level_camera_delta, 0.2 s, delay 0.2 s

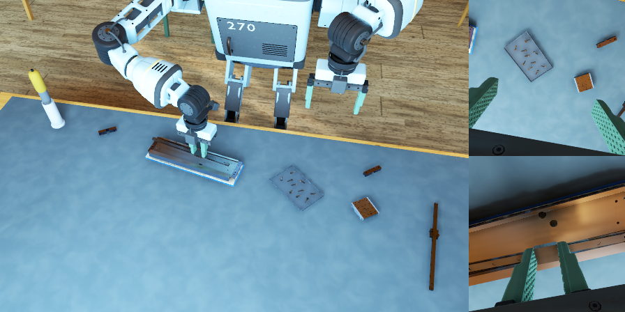R -120 947 822, -1 100 0, 91 1 -41, 26. L 242 692 752, 0 100 0, 98 0 -19, 110. Base. Camera 1013, -1 76 65, 100 1 0

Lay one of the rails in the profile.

R506520499500496500474 L500500500 B500500500
